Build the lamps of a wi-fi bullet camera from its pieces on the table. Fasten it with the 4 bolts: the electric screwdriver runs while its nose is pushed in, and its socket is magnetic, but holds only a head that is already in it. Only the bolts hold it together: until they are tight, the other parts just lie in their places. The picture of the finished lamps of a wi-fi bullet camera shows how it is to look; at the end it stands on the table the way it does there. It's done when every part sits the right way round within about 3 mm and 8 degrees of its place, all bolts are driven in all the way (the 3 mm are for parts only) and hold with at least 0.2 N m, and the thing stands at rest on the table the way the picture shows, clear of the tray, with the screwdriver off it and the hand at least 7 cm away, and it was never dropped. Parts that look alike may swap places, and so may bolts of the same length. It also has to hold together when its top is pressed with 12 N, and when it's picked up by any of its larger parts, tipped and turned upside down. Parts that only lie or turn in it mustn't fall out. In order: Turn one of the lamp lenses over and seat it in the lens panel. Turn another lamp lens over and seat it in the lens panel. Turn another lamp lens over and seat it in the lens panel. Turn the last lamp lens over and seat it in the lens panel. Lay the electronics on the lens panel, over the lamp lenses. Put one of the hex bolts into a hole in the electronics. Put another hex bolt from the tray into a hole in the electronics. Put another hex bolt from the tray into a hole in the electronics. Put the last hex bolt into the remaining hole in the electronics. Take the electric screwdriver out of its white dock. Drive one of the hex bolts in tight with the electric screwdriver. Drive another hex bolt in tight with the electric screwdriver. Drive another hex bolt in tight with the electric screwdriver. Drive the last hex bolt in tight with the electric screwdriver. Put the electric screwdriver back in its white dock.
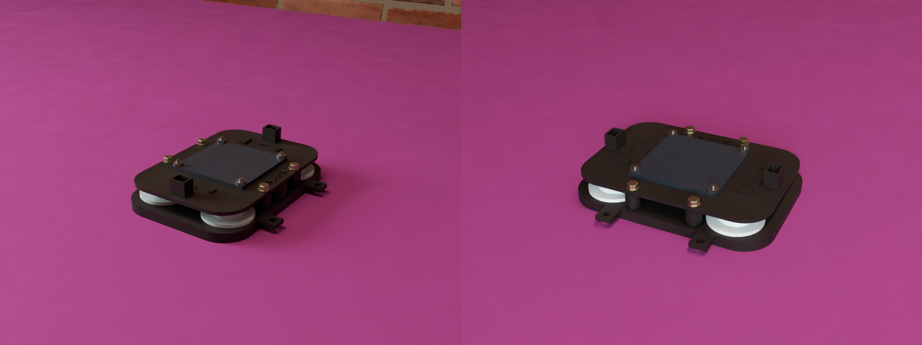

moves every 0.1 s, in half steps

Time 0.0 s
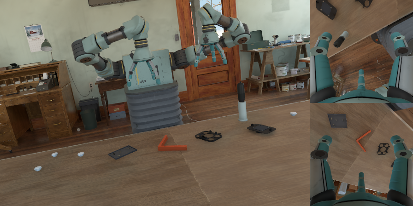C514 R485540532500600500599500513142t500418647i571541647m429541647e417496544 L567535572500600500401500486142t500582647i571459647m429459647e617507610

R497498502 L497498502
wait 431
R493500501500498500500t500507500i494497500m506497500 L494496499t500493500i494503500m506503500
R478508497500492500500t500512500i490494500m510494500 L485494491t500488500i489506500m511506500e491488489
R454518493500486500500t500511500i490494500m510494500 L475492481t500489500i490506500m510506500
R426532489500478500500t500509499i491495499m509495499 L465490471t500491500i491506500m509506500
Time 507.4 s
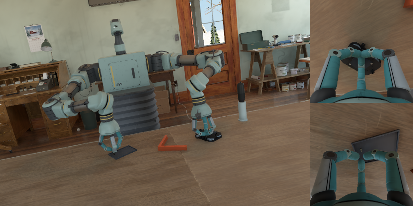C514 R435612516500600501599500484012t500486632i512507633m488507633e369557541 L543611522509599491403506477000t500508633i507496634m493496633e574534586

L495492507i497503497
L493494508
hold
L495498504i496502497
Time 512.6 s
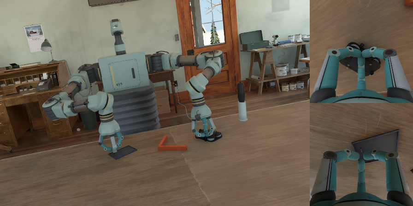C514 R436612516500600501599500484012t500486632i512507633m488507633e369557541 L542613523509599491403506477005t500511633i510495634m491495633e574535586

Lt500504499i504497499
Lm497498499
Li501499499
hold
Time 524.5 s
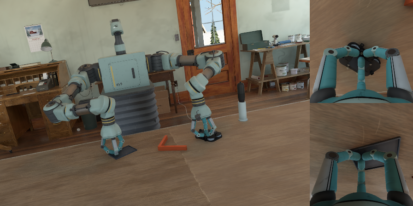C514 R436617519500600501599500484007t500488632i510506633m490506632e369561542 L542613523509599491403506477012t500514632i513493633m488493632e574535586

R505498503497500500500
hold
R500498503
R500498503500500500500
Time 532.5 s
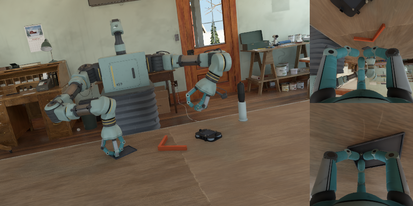C514 R437618516499600500599501484012t500486632i512507633m488507632e371561542 L533579528442581507530530410012t500514632i513493633m488493632e579534593

hold
Ri501502501
hold
hold
Rt500498502i501501500
hold
hold
hold
Ri500499500
Ri499499500
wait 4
R496498501
R496496501
R496494501
R494494502
R494498502
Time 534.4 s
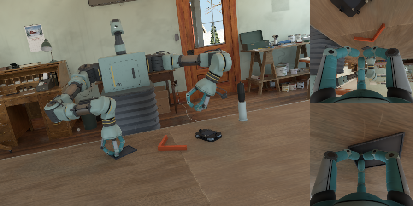C514 R436617516499600500599501484013t500485634i512507633m488507632e370561542 L533579528442581507530530409012t500514632i513493633m488493632e579534593

R495502504
R497504502t500499500
hold
hold
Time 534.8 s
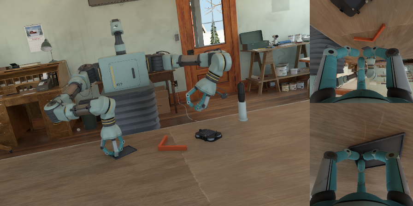C514 R436618517499600500599501484012t500486632i512507633m488507632e370561542 L533579528442581507530530409012t500514632i513493633m488493632e579534593

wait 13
Rt500499502
hold
hold
hold
hold
Rt500501500i498499499m501499500
Rt500503498i496497497m504498498
Rt500503498i496497497
Rt500503499i496498498m504498498
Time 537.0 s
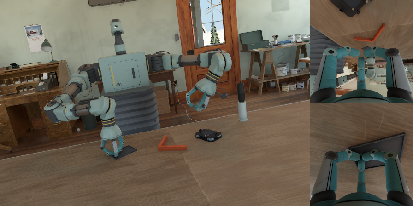C514 R436618517499600500599501484006t500489631i509505630m490506631e370561542 L533579528442581507530530409012t500514632i513493633m488493632e579534593

hold
Ri498499500
Rt500501500
Rt500502499m502499499
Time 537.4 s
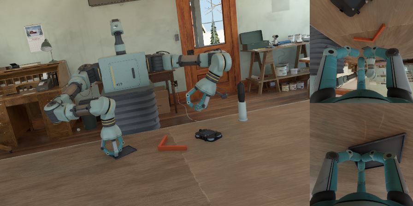C514 R436618517500600500599500484002t500490631i507505631m492505630e370561542 L533579528442581507530530409012t500514632i513493633m488493632e579534593

Ri498498499
R498492501t500502500
R498478501
R498466501
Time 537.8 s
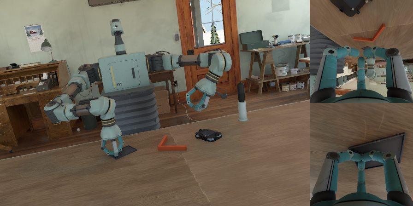C514 R436617516500600500599500484001t500492631i507504631m493504630e370561542 L533579528442581507530530409012t500514632i513493633m488493632e579534593

R498460501i497498498
R497468502t500502499
R497478502
Rm502499499
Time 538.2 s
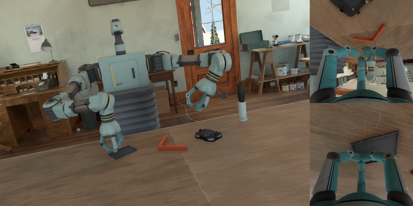C514 R436612516500600500599500484000t500492631i507504631m493504630e370558541 L533579528442581507530530409012t500514632i513493633m488493632e579534593

hold
hold
hold
hold
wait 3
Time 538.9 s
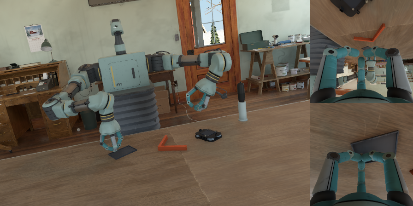C514 R436612516500600500599500484000t500492631i507504631m493504630e370557541 L533579528442581507530530409012t500514632i513493633m488493632e579534593

hold
hold
hold
hold
hold
hold
hold
hold
Ri498498499
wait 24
Rt500503498
hold
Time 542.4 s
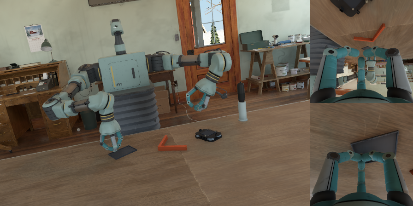C514 R436612516500600500599500484000t500492631i507504631m493504630e370557541 L533579528442581507530530409012t500514632i513493633m488493632e579534593

hold
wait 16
R502490503499496498500 L487502503
R511476504499492498500 L470510501
R522468506496476495500i498499499 L452522500
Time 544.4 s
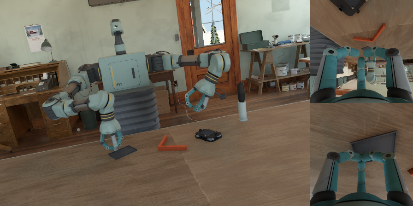C514 R437611517500600500599500487000t500492631i507504631m493504630e370557541 L531580528442581507530530410012t500514632i513493633m488493632e579535593

R532468508494454492500 L438532498
R537474512491432489500 L437538501
R540480512487418487500 L444536503
R543482512486410485500 L459526506
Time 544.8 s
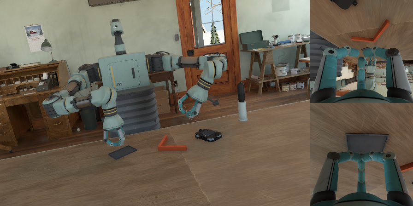C514 R443607518506600496598495521000t500492631i507505631m493504630e371554539 L522586528442581508530530410012t500514632i513493633m488493632e577539591

R547482511483406485500
R551482511483404485500 L488506504
R555482512483402485500
R558482513483402485500
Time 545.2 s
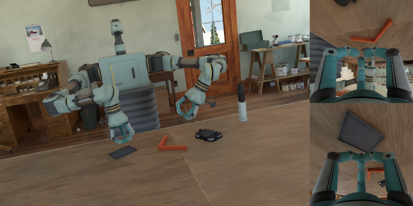C514 R451605519517598494574492567000t500492631i507505631m493504630e372552539 L520588528442581507530530409012t500514632i513493633m488493632e577540591

R558482513485402484500
R558480513482404486500
R558480513479406486500
R558480513472406487500
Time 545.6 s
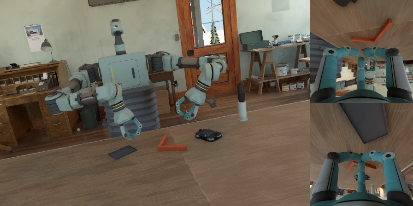C514 R460602521527596495531496595000t500492631i507505631m493504630e375550537 L520588528442581507530530409012t500514632i513493633m488493632e577540591

R558480516466408486500
R557480514462408487500
R558480513459410486500
R558480513457410488500
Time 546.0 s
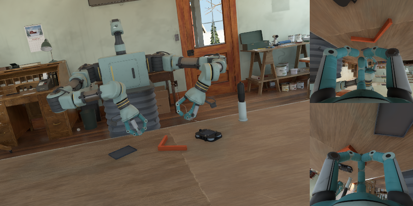C514 R470599523536593492483515597000t500492631i507505631m493504630e378548536 L520588528442581507530530409012t500514632i513493633m488493632e577540591

R558482513457410488500
R558482513457410488500
R558482513457412488500i499498500
R558482513457412488500
